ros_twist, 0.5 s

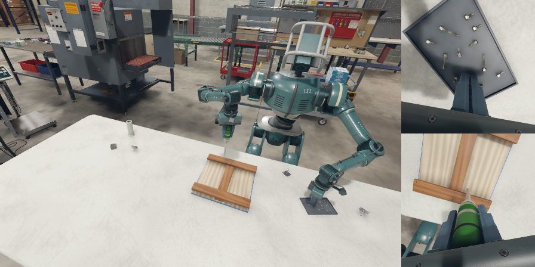R 433 -285 1026, 0 0 -100, 50 -87 0, 31. L 477 198 775, 0 0 -100, 93 -38 0, 2. Base. Camera 1264 -148 1595, -78 -27 -56, -35 94 4

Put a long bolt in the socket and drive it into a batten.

right_twist: {linear: {x: 0.000, y: 0.000, z: 0.000}, angular: {x: 0.00, y: 0.00, z: 0.00}}
right_gripper: {position: 0.000}
left_twist: {linear: {x: -0.012, y: -0.048, z: 0.090}, angular: {x: -0.43, y: -0.02, z: 0.14}}
left_gripper: {position: 0.000}
cmd_vel: {linear: {x: 0.000, y: 0.000}, angular: {z: 0.000}}
